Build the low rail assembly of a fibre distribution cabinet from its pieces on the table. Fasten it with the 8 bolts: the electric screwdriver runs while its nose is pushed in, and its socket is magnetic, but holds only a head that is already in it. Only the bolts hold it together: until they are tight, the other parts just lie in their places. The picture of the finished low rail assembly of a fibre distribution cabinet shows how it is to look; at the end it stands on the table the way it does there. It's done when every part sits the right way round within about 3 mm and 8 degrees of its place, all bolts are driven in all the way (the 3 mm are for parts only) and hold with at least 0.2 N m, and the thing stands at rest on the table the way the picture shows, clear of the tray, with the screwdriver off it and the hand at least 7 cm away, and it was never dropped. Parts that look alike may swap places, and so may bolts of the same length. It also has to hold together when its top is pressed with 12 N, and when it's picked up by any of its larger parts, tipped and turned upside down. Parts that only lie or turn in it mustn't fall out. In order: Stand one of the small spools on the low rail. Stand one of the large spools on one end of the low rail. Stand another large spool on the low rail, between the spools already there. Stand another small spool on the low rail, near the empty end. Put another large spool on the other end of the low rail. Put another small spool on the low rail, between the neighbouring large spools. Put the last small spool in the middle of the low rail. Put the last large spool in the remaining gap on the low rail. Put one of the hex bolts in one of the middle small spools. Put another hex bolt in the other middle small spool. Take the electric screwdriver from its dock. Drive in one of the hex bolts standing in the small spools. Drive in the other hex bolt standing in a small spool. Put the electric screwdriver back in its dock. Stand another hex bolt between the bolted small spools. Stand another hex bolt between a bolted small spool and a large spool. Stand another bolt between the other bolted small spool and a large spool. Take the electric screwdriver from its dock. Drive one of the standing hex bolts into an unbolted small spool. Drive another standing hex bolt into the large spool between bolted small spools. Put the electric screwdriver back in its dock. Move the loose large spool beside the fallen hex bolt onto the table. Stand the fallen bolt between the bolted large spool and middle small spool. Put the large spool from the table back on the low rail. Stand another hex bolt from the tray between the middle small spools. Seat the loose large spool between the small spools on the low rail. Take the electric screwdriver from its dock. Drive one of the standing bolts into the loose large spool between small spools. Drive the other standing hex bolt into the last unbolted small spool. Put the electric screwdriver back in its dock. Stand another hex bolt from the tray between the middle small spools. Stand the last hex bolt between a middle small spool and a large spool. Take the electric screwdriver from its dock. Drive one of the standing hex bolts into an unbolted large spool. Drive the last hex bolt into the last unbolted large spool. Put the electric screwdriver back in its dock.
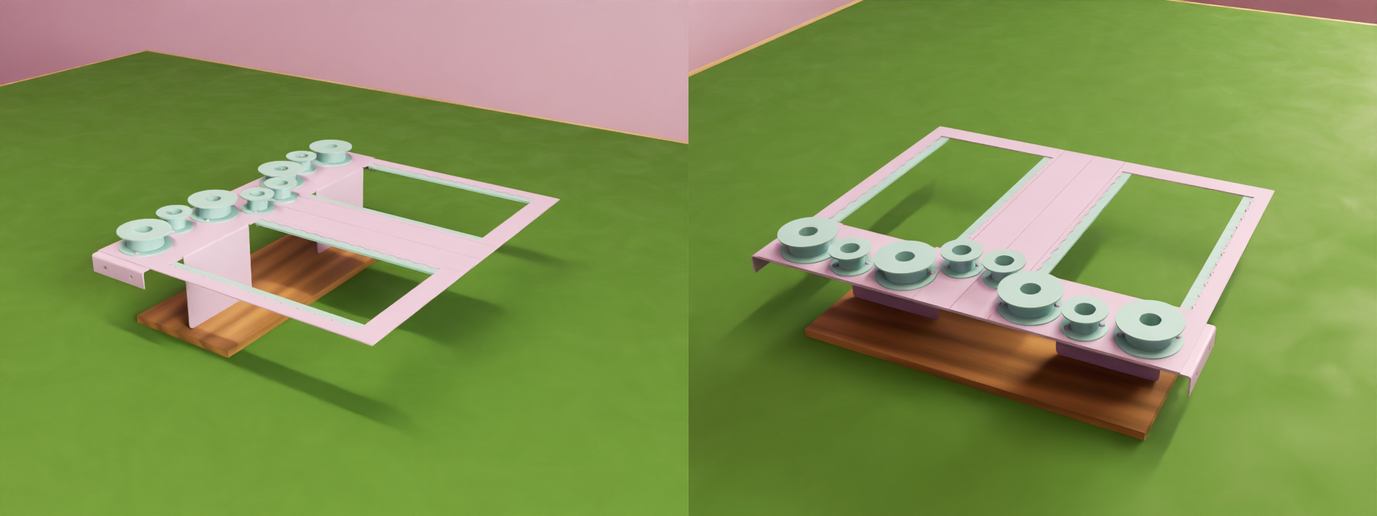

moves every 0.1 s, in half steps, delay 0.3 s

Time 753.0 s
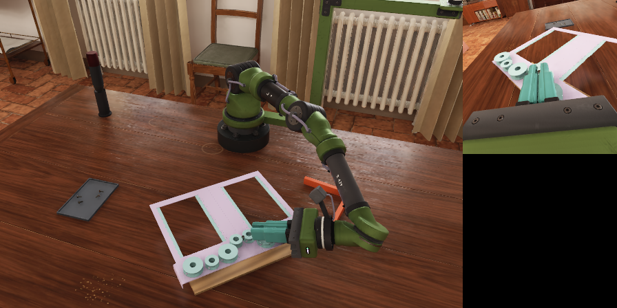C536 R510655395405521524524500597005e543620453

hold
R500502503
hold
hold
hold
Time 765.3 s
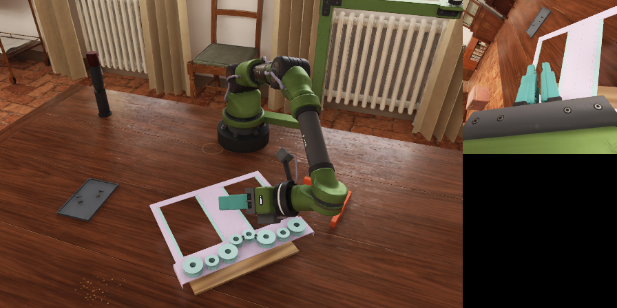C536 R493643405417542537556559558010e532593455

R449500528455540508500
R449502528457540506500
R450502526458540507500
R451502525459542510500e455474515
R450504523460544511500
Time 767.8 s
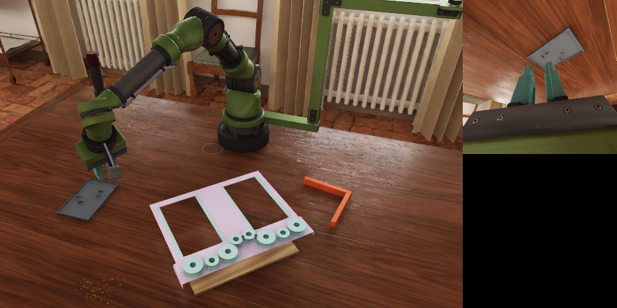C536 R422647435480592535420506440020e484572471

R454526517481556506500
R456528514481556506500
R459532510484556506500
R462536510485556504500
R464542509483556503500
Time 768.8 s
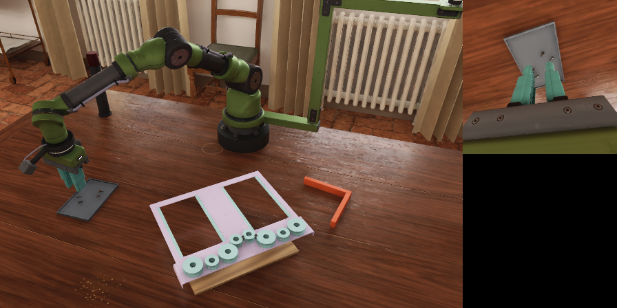C536 R400663443498599515408492539020e466584472

R487532501490534500500
R494524501494522501500
R500516500497512500500
hold
hold
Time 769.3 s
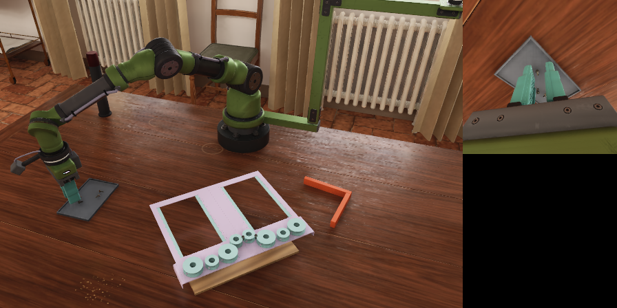C536 R394674444502600503437499578020e459590473

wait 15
R500500500500500500497
R501500498
R501502496
R502502494
R502502494
R501504496500502500497
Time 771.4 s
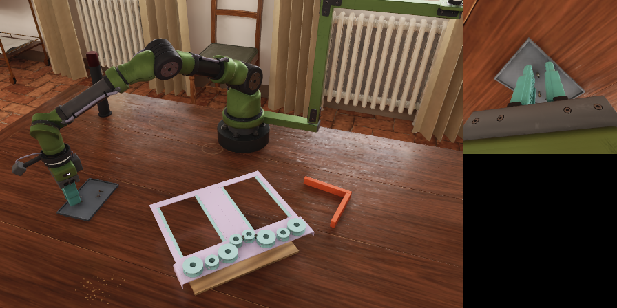C536 R394676444502600502439500579020e459591473

R502508497
R501508498500500500497
R501506498
R500506500
R500506500
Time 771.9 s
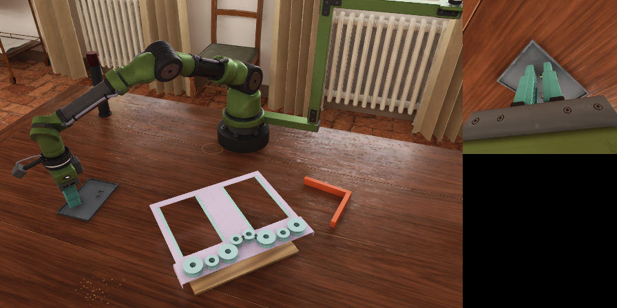C536 R395677442502600502440500580014e459592472

R499506502
hold
R500502500500500500503
hold
hold
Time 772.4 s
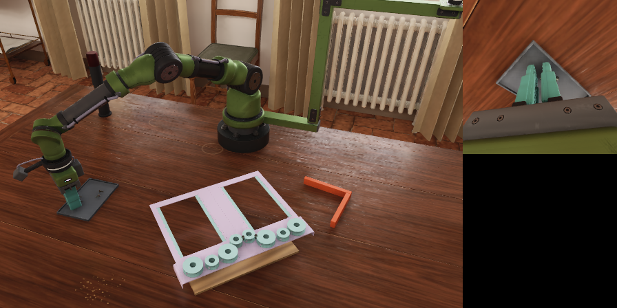C536 R395679442502600502440500580011e459593472

R500500500500500500497
hold
hold
hold
hold
hold
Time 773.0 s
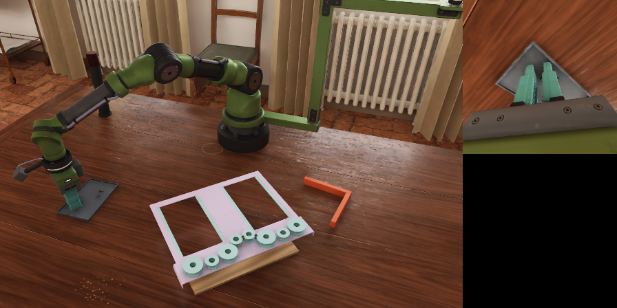C536 R395679442502600502440500580014e459593472

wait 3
R500500500500500500503
R500500500500500500503
R500500500500500500497
hold
R500500500500500500497
hold
hold
R500500500500500500497
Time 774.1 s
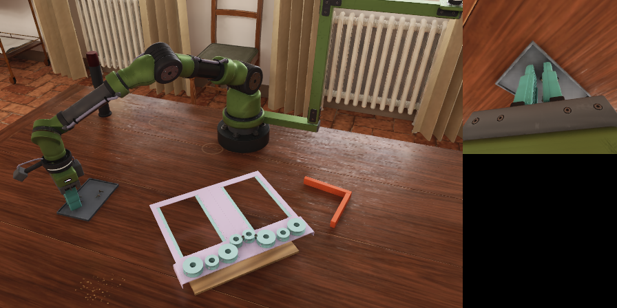C536 R395679442502600502440500580015e459593472

R500500500500500500497
hold
hold
R500500500500500500497
hold
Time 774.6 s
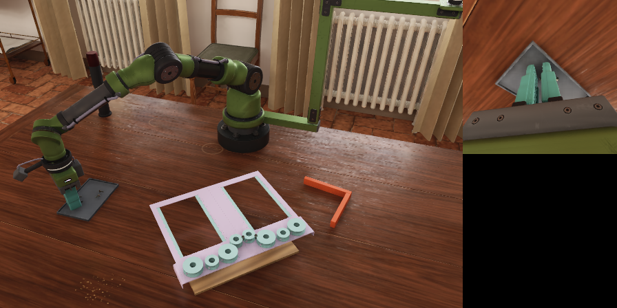C536 R395679442502600502440499580012e459593472

hold
R500500500500500500507
hold
hold
hold
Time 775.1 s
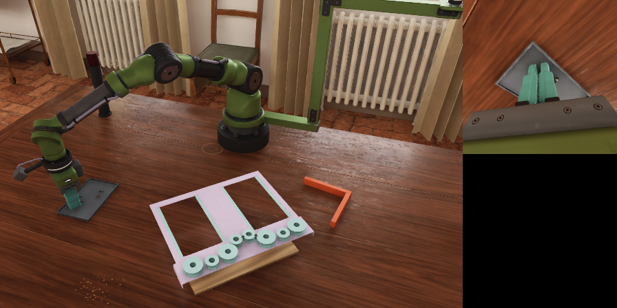C536 R395679442502600502440499580006e459593472

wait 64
R501496498
R504478498497496500500
R509456494493490500500
R527440485483478500500
R548434477476468500500
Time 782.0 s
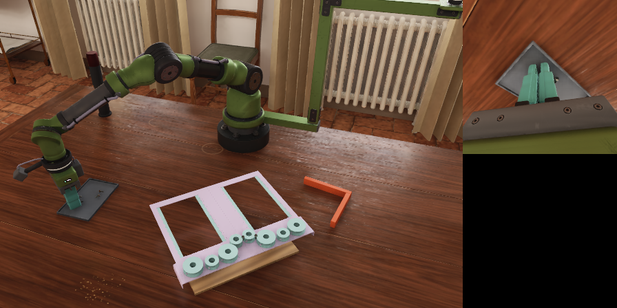C536 R395679442502600502440499580006e459592472

R563434469473462501500
R576440465472460502500
R586454460470460501500
R592466455470460501500e531448546
R594476453470460501500
